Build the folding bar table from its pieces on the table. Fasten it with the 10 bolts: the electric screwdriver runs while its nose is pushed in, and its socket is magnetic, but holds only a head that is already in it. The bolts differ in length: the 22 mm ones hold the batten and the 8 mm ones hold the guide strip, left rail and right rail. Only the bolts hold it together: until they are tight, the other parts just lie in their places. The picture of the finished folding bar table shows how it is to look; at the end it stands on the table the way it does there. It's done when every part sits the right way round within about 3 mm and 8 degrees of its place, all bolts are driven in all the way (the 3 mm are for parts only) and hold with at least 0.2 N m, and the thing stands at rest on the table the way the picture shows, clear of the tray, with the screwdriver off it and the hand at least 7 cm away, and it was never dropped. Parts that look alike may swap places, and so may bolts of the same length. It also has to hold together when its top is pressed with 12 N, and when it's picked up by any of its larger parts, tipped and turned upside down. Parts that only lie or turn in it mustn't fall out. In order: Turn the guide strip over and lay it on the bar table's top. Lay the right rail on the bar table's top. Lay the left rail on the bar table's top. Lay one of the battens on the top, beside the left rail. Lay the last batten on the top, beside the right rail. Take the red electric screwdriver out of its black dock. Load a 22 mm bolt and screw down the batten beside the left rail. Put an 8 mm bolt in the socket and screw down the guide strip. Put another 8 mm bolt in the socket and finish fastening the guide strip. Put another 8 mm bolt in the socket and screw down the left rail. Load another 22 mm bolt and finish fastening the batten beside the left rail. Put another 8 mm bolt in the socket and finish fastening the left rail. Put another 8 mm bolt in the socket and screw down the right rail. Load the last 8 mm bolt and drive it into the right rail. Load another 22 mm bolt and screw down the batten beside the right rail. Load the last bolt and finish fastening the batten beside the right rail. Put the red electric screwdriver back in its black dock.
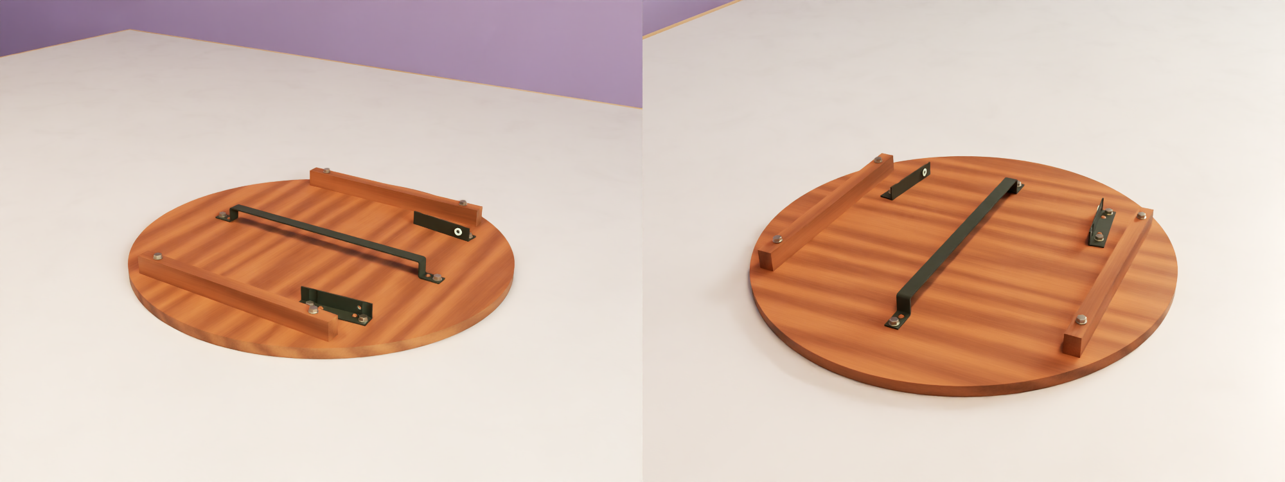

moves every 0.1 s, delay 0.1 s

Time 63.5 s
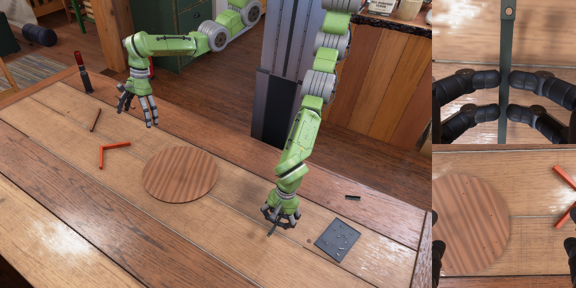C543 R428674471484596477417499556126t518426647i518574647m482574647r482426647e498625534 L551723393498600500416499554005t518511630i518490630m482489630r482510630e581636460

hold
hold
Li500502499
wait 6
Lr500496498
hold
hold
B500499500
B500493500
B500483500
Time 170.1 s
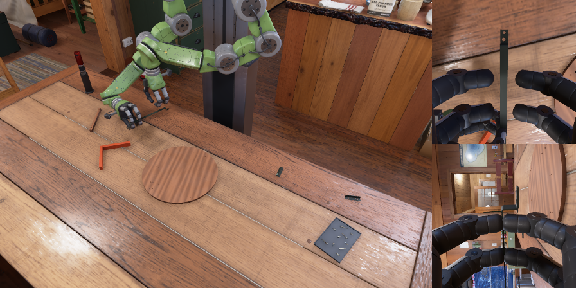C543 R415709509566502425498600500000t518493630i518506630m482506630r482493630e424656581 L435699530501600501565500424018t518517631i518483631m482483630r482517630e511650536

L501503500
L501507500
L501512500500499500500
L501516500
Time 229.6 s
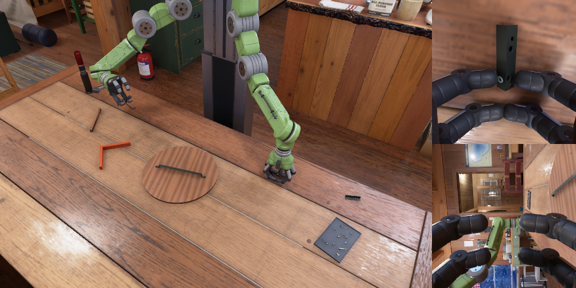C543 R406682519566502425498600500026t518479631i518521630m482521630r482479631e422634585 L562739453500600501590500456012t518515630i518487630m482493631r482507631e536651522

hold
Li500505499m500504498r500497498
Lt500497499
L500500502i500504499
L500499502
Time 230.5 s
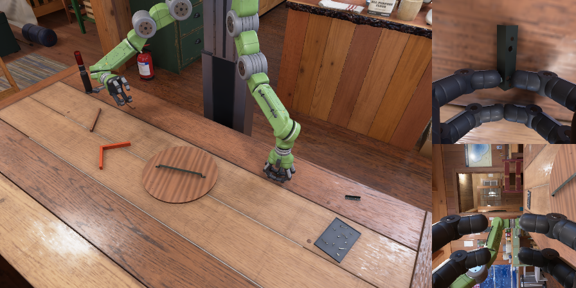C543 R406682519566502425498600500026t518479631i518521630m482521630r482479631e422634585 L561738453500600501590500456008t518513630i518489630m482494630r482506630e536651523

L500478501m500504498
L499475500t500497499
L500476500500500501500
L501478500
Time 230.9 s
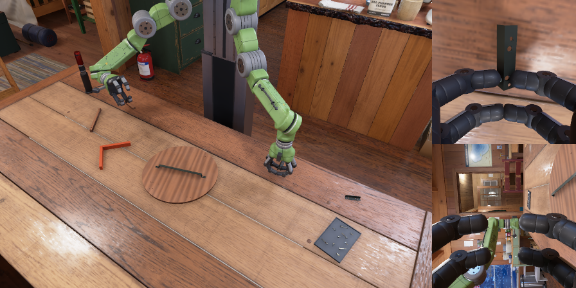C543 R406682519566502425498600500026t518479631i518521630m482521630r482479631e422634585 L561727453500600500590500456007t518512630i518489631m482494630r482506630e535649525

L501484501
L500489501
hold
Li500505497
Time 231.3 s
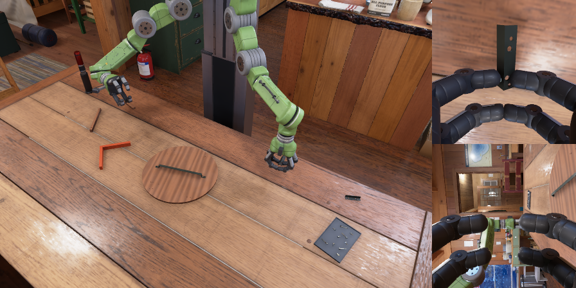C543 R406682519566502425498600500026t518479631i518521630m482521630r482479631e422634585 L561723453500600500590501456007t518512631i518489631m482494630r482506630e534648526

hold
L501499501
hold
hold
hold
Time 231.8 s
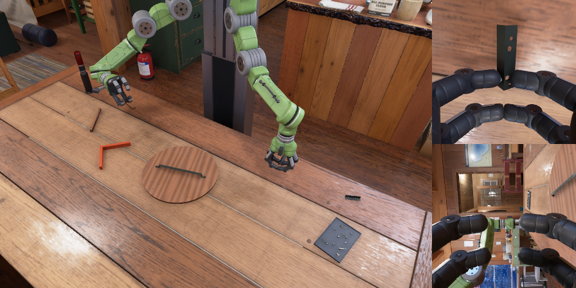C543 R406682519566502425498600500026t518479631i518521630m482521630r482479631e422634585 L561722453499600501590501456007t518512631i518489631m482494630r482506630e534648525

hold
hold
hold
hold
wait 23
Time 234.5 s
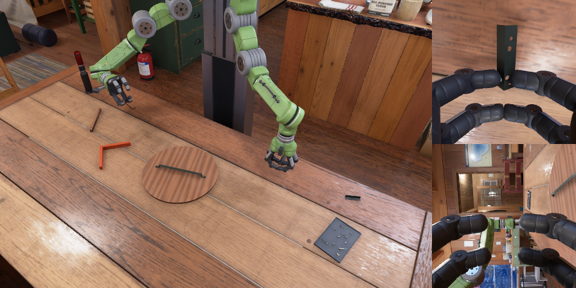C543 R406682519566502425498600500026t518479631i518521630m482521630r482479631e422634585 L561722453499600501590501456007t518512631i518489631m482494630r482506630e534648525

Lt500498499
hold
hold
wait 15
R501500500t500505500i500495500m500495500r500505500 L499500500
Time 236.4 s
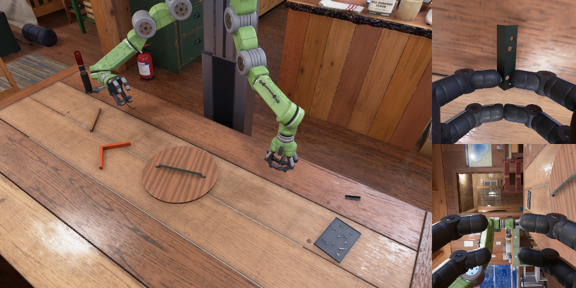C543 R406682519566502425498600500026t518479631i518521630m482521630r482479631e422634585 L561722453499600501590501456007t518512631i518489630m482494630r482506630e535648525

R503500499e504505501 L496500500500500501500
R505501498500499500500t500505500m500495500r500505500 L491500499500500502500
R507503497t500500499m500499499r500502499e507507500 L485500497500501504500
R509503495500499500500t500502499i500495498m500495498r500505498 L478501495500501506500e500496495
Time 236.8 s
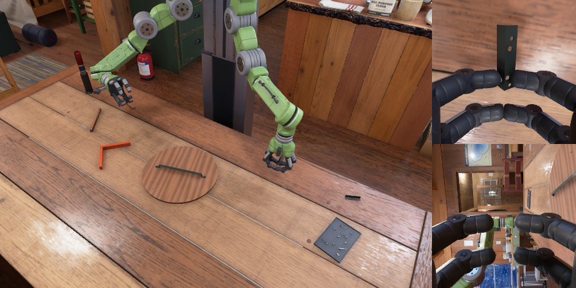C543 R407683518566502425498600500017t518484630i518517630m482516630r482484631e423635585 L559723453498600501590502456007t518512631i518489630m482494630r482506630e534648525

R512505494500498500500t500505497i500491495m500491495r500509495e510511500 L471502494501501508500
R514505492500498500500t500507496i500489494m500488494r500511494e512514500 L467501493501501509500e499496493
R516507492500498500500t500499501i500503502m500503502r500497502e513516501 L464501494501502510500
R516505491499498500500 L463498494501502510500
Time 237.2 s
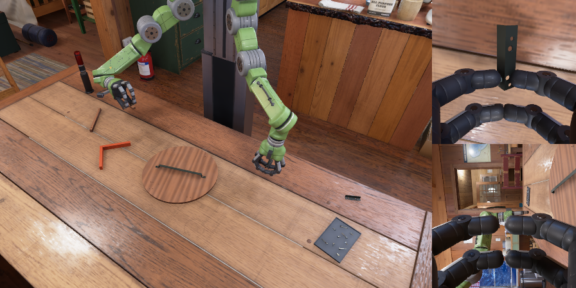C543 R413685514569502427497600501003t518489627i518508626m482508626r482492626e428640585 L544723449485599502588514454007t518512631i518489630m482494630r482506630e534647523

R516506492499498500500t500496503 L462500497502502510500
R516506492500498500500i500503502 L462498497502502510500
R516506492500497500500 L462498498502502510500
R515506492 L462498499502502510500
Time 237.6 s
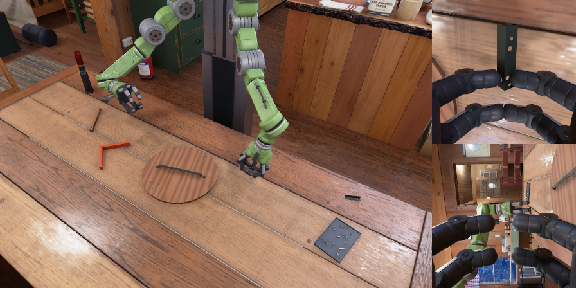C543 R420688511571502430498600500014t518485630i518515631m482515630r482485630e430642584 L528723448473596506584527452007t518512631i518489630m482494630r482506630e533647520

R515506492500498500500 L462498501503502510500
R516506491500498500500 L462497502504501510500
R515506491500497500500 L463495504504501510500
R515506491 L462494505504502510500
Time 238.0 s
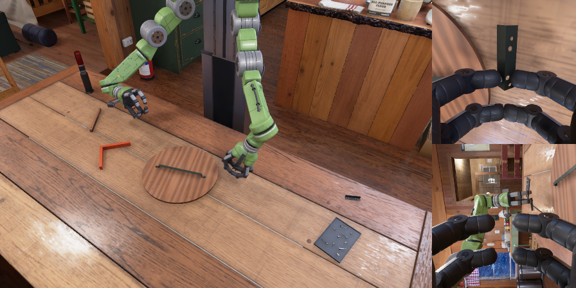C543 R426690507573501432498600500015t518485630i518515631m482515630r482485630e431643583 L514722448462592511579538452007t518512631i518489630m482494630r482506630e532646518

R515506491500498500500 L462494505504502510500
R516507491500498500500 L462493506505502510500
R515506491500498500500 L464493508505502509500
R515505491500498500500 L465492509505502509500
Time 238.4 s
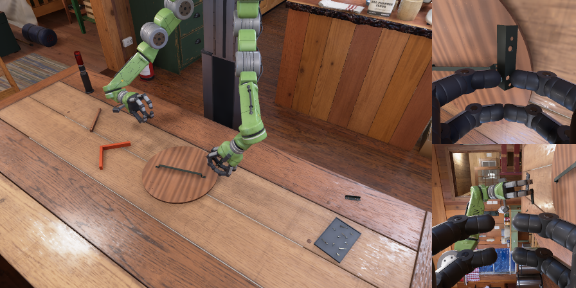C543 R433694502576501435498600500015t518485630i518515631m482515630r482485630e432645581 L496719451450584519571553453007t518512631i518489630m482494630r482506630e529645515

R515505492500497500500 L465491510506502509500
R516506492 L464491512507503509500
R516506491500498500500 L465490513507503509500
R515506491499498500500 L466489513507502509500
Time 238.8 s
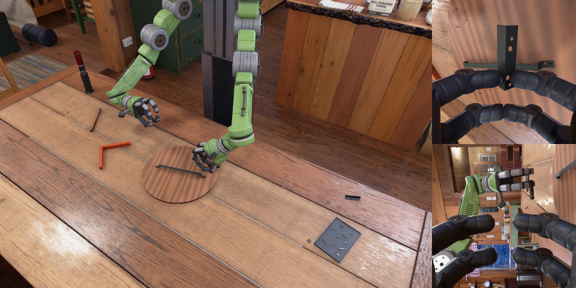C543 R439696499578501437498600500015t518485630i518515631m482515630r482485630e432646579 L482716455442577527563563455007t518512631i518489630m482494630r482506630e527644513

R515506492500498500500 L467489514507502508500
R516506492500498500500 L467489515507503508500
R515506491500497500500 L467487517508503508500
R515506491 L468486517508503508500
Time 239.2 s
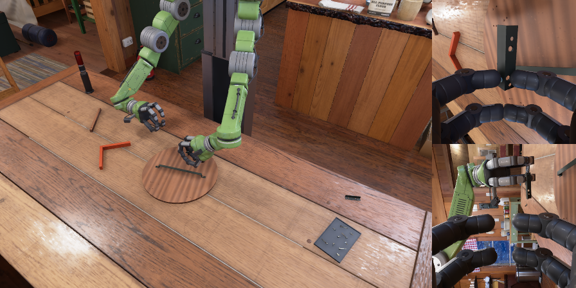C543 R445699495580500440499600499015t518485630i518515631m482515630r482485630e433647576 L468712461435567536554574460007t518512631i518489630m482494630r482506630e524643511

R515505492500498500500 L469486517508503507500
R514505493500498500500 L473487516508502506500
R511504494500498500500 L478489515507502506500
R508503495 L484492512505502505500
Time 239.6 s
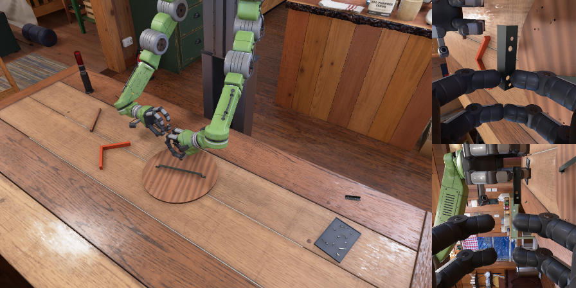C543 R451701491582500443499600499015t518485630i518515631m482515630r482485630e432648572 L455706468431555547545584468007t518512631i518489630m482494630r482506630e520642509

R506502497 L489494508503501503500
R504501499 L494496505502500502500t500497498
L498498503501500501500
hold
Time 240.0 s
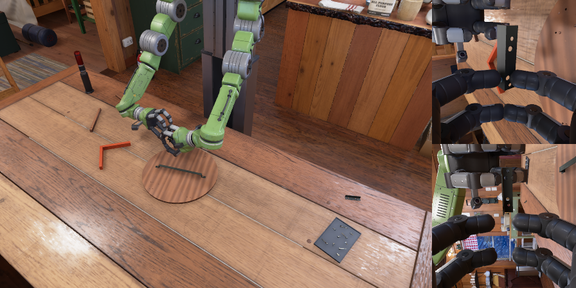C543 R453702490582500443499600499015t518485630i518515631m482515630r482485630e433649571 L451704470430551549542586471007t518512631i518489630m482494630r482506630e520642508

L500499501
R500499501500499500500
hold
hold
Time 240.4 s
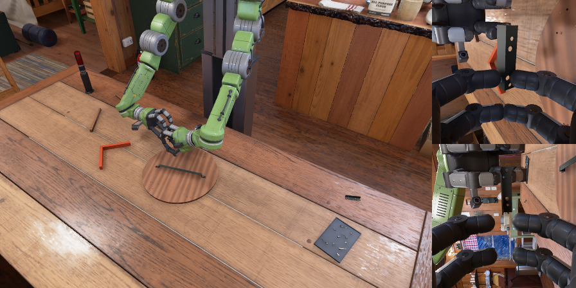C543 R453702490583500444499600499015t518485630i518515631m482515630r482485630e433649571 L451704470430551549542586470007t518512631i518489630m482494630r482506630e519642508

hold
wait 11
R502500500
R504499498
R508499495500500501500e506505503
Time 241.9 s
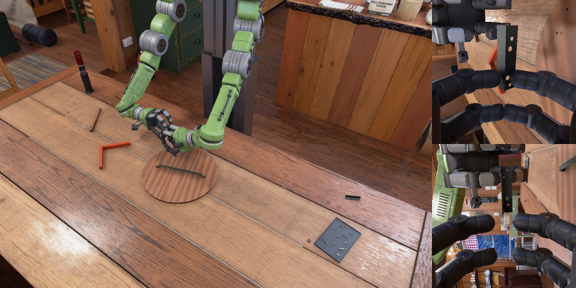C543 R453702490583500444499600499015t518485630i518515631m482515630r482485630e433649571 L451704470430551549542586470007t518512631i518489630m482494630r482506630e519642508

R512499492
R514499491499500501500
R515498490
R514499491
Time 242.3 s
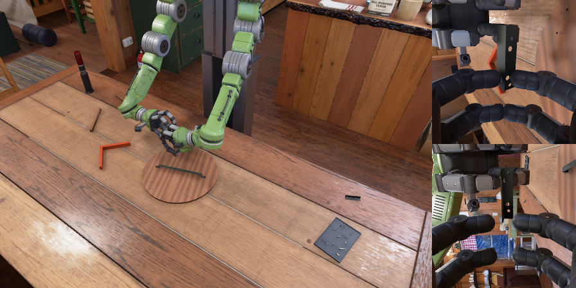C543 R457702487583501444498600499015t518485630i518515631m482515630r482485630e435650571 L451704470430551549542586470007t518512631i518489630m482494630r482506630e520643509

R511499492
R508499495
R505500498500500501500
R503500500
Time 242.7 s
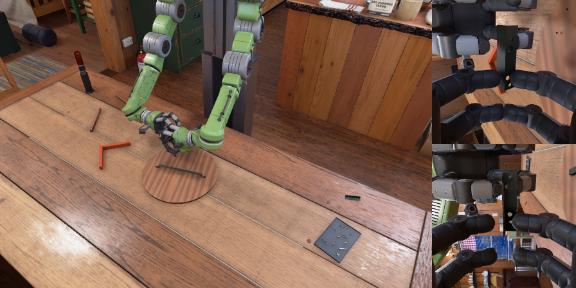C543 R462702483583501444498600499015t518485630i518515631m482515630r482485630e436650570 L451704470430551549542586471007t518512631i518489630m482494630r482506630e520643509

Li500504498
hold
hold
hold
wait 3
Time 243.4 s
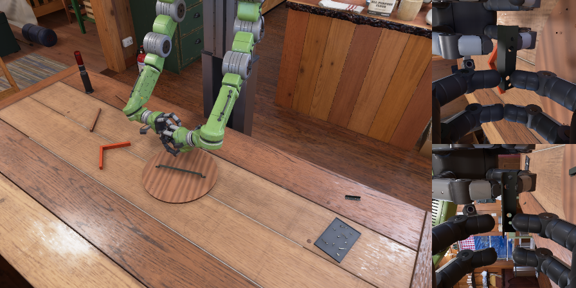C543 R463702483583502444497600499014t518485630i518515630m482515630r482485630e436650570 L451704470430551549542586470007t518512631i518489630m482494630r482506630e520642509

Rt500503500i500498500m500498500r500502500
Rt500506500i500495500m500496500r500505500
Rm500496500
Rt500504500i500495500m500495500r500505500
Rt500503500i500495500m500495500r500505500
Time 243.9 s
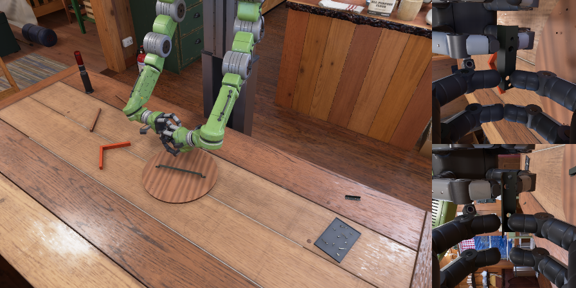C543 R463702483583502444497600499004t518491630i518510630m482511630r482490630e436650570 L451704470430551549542586470007t518512631i518489630m482494630r482506630e520642509

Rt500503500i500495500m500495500r500505500
Rt500503500i500495500m500495500r500505500
Rt500500499i500499499m500499499r500501499
Rt500501498i500496497m500497497r500504497
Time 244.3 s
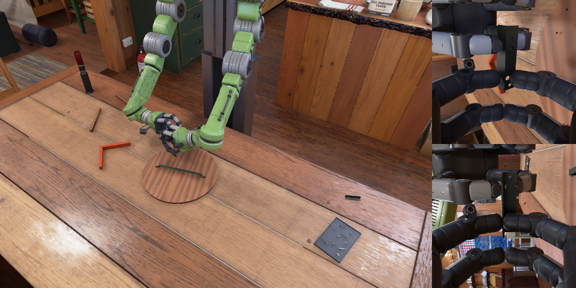C543 R463702483583502444497600499000t518492631i518507631m482507631r482494631e436650570 L451704470430551549542586470007t518512631i518489630m482494630r482506630e520642509

Rt500502498m500496497
Rt500503498i500495497r500505497
Ri500496498m500496498
Rt500503499
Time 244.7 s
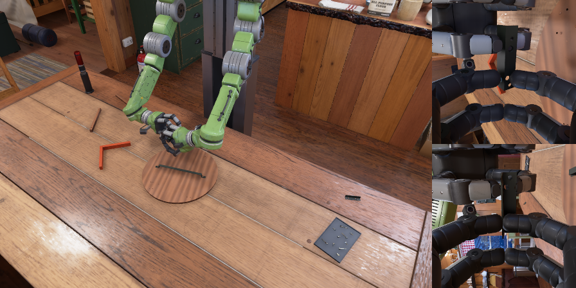C543 R463702483583502444497600499000t518493630i518506630m482507630r482494630e436650570 L451704470430551549542586471007t518512630i518489630m482494630r482506630e520642509

Rr500504498
hold
Rt500504498i500494497m500494497r500506497
Rt500505497i500492496m500492496r500508496
Ri500491495r500508495
Rt500505497m500491496
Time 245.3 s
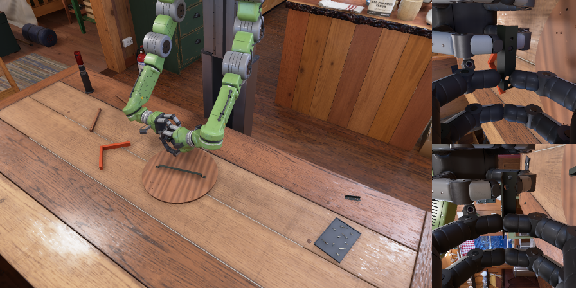C543 R463702483583502444497600499000t518493630i518506630m482506629r482495630e436650570 L451704470430551549542586470007t518512630i518489631m482494630r482506630e520642509

hold
Lt500498499i500505497
hold
Rm500492495r500509495
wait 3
Lt500499499i500503498m500502499r500498499
Lt500499500i500501500m500501500r500499500
Lt500501500i500499500m500499500r500501500
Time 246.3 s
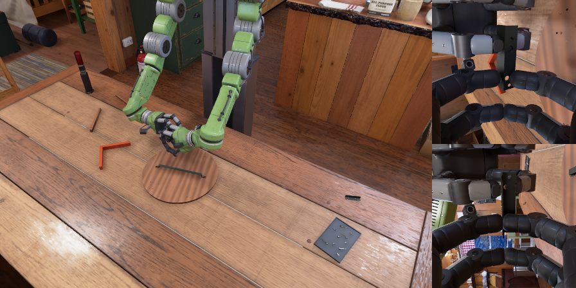C543 R463702483583502444497600499000t518493630i518506630m482506630r482494630e436650570 L451704470430551549542586470007t518512630i518489631m482494630r482506630e520642509

Lt500502500i500498500m500498500r500502500
Lt500503500i500497500m500498500r500502500
Lt500504500i500497500m500497500r500503500
Lt500507500i500493500m500490500r500510500
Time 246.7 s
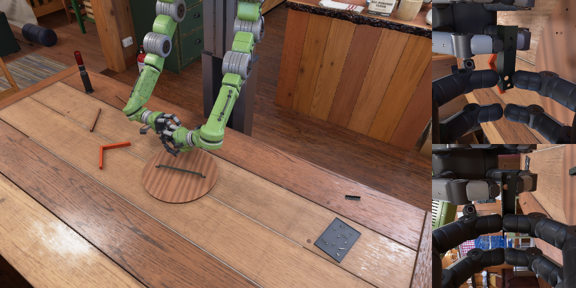C543 R463702483583502444497600499000t518493630i518506630m482506630r482494630e436650570 L451704470430551549542586470012t518515630i518487631m482492630r482508630e520642509

Lt500507500i500493500m500488500r500512500
Lt500504500
Li500497500
hold
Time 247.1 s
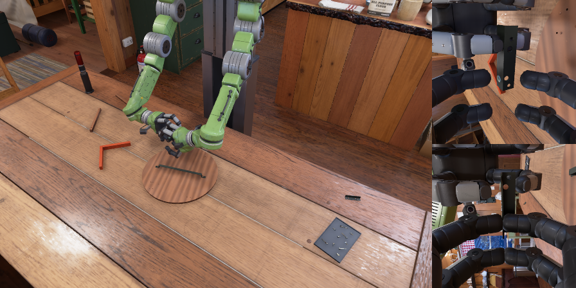C543 R463702483583502444497600499000t518493630i518506630m482506630r482494630e436650570 L451704470430551549542586470025t518521630i518480631m482481630r482520630e520643509

Lm500499500
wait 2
L501499500
L504497499
L508494496
L513490493
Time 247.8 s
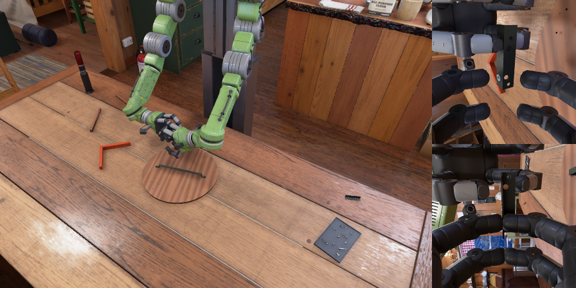C543 R463702483583502444497600499000t518493630i518506630m482506630r482494630e436650570 L452703470430551549542586470026t518521630i518479631m482479631r482521630e520642508

L516488491
L517487490
L515488491
L511490493
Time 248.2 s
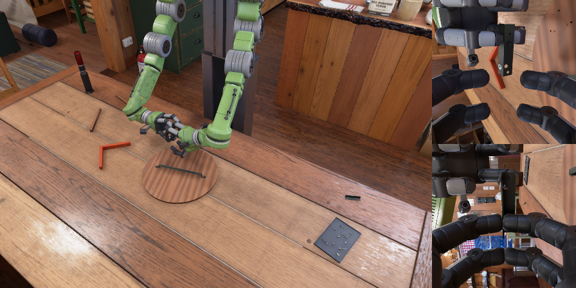C543 R463702483583502444497600499000t518493630i518506630m482506630r482494630e436650570 L458699466429551549542586470026t518521630i518479631m482479631r482521630e521640507

L507494496
hold
hold
hold
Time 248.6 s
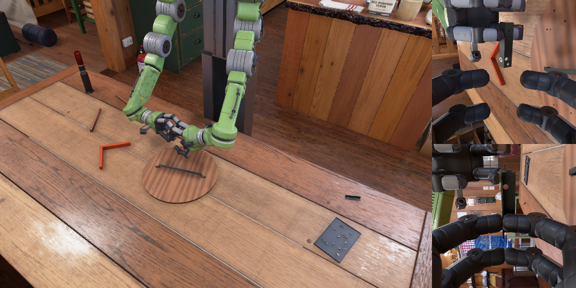C543 R463702483583502444497600499000t518493630i518506630m482506630r482494630e436650570 L461697464430551549542586470026t518521630i518479631m482479631r482521630e522639506

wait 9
R500499501498499502500 L501499501
R499500501495498504500 L502499500
R499500500491496508500 L503498499
R499501500488494511500 L503498499
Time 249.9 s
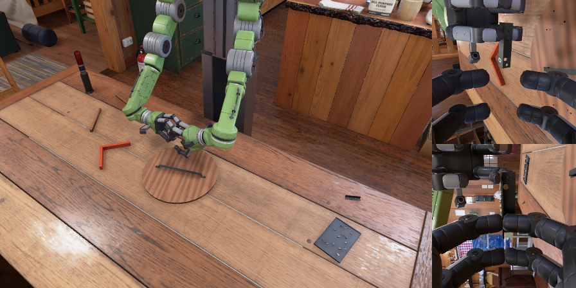C543 R463702483584502446493600494000t518493630i518506630m482506630r482494630e436650569 L462697464430551549542586470026t518521630i518479631m482479631r482521630e522639505

R498501499484491516500 L505498498
R498502499480489520500 L506498497
R498501498477487521500 L506497497
R498502499476486521500 L506497497
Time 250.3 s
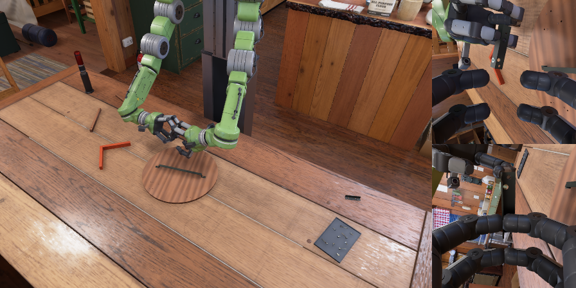C543 R462703483589511456473591468000t518493630i518506630m482506630r482494630e433650564 L464696462430551549542586470026t518521630i518479631m482479631r482521630e523638504

R498502499475485521500 L507496496
R498502499475484520500 L507496496
R498501499475484519500 L507497497
R498502499475483519500 L507497497
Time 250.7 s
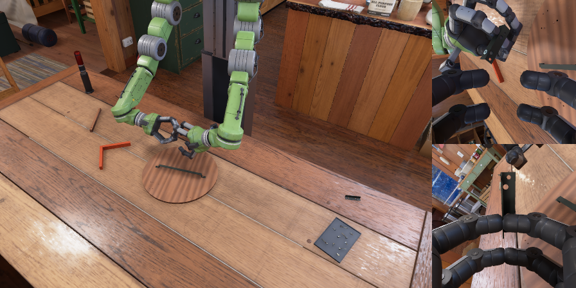C543 R462705483592523469462563432000t518493630i518506630m482506630r482494630e432649559 L466695460429551549542586470026t518521630i518479631m482479631r482521630e524637503

R498502499475482518500 L507497496
R498501498475482517500 L507497496
R498501499475481516500 L506497497
R498501499475480515500 L506496497
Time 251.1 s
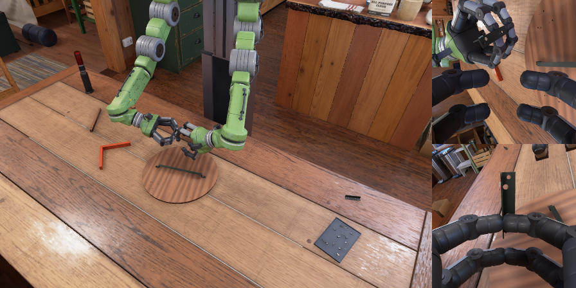C543 R461707483591536480469529409000t518493630i518506630m482506630r482494630e431648556 L469694458430551549542586470026t518521630i518479631m482479631r482521630e524637502

R499502500475479514500 L507496497
R499502499475479514500 L507497497
R499502500476478514500 L507497497
R498501499476477513500 L506497497
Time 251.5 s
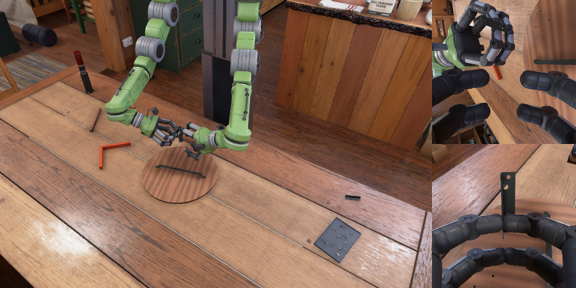C543 R460709482586551492499485401000t518493630i518506630m482506630r482494630e432647552 L472693456429551549542586470026t518521630i518479631m482479631r482521630e525635500

R498502500477477512500 L506496497
R499502499477476512500 L506496497
R499501499477475512500 L507496497
R499501500478474511500 L507497497
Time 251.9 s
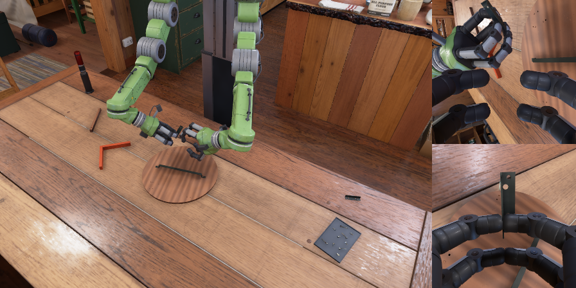C543 R459711482578563499532460414000t518493630i518506630m482506630r482494630e433647550 L474692455429551549542586470026t518521630i518479631m482479631r482521630e526635499

R499502501479474510500 L506497497
R499502500479473510500 L506497497
R499502499480472510500 L506497497
R499502499481472510500 L507497497
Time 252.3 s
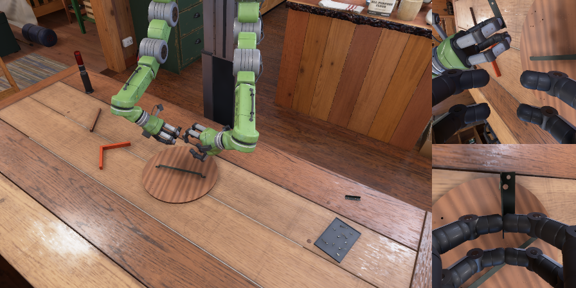C543 R458712481567574505565445448000t518493630i518506630m482506630r482494630e436647549 L477691453429551549542586470026t518521630i518479631m482479631r482521630e527634497

R499502500482472510500 L506497496
R499503500482471510500 L506496497e502501495
R499503500483470509500e508502500 L507496497
R499502501485470509500 L507496497
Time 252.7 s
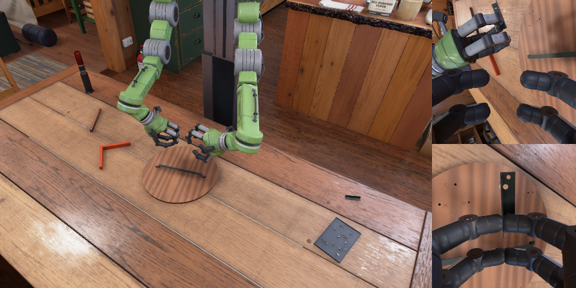C543 R456714480552585508585448495000t518493630i518506630m482506630r482494630e439648549 L480690451430551549542586470026t518521630i518479631m482479631r482521630e528633495

R499501500485469510500 L506496496
R500503501486469510500 L506498497
R499502500487468509500 L506497497
R499503500488468510500 L506496497
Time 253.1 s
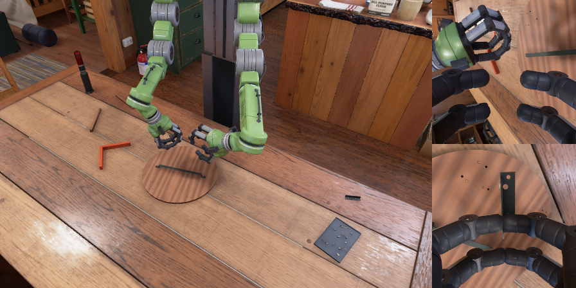C543 R455716479534594509581466548000t518493630i518506630m482506630r482494630e444650550 L483689449430551549542586470026t518521630i518479631m482479631r482521630e529631493

R499502500489468510500 L506496497
R499503501490468510500 L507496497
R499502501491468510500 L507497498e502501495
R499502501492469511500e508504506 L506497498
